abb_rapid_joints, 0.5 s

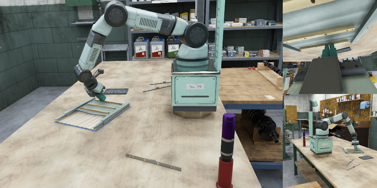R joints -17 67 -11 86 -28 51 -37, 480 -69 805, -21 -57 -80, 94 -34 0, 6. Camera 81 1213 1284, 13 -93 -33, -99 -12 -5
MoveAbsJ [-16.8,67.0,-11.1,86.2,-27.6,50.8,-37.1], vmax, fine, tool0;
g_MoveTo 6.2;

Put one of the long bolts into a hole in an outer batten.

MoveAbsJ [-16.8,67.6,-11.0,85.8,-27.6,50.6,-36.9], vmax, fine, tool0;
g_MoveTo 4.3;
